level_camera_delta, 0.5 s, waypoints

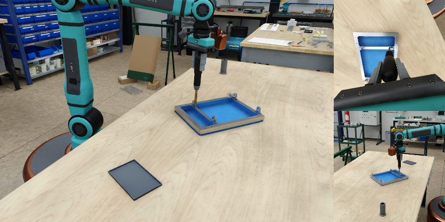R 133 306 1037, -3 100 0, -59 -1 81, 35. Base. Camera 518, 0 44 90, 100 0 0

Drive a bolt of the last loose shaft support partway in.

R499504500499500499465 B500500500
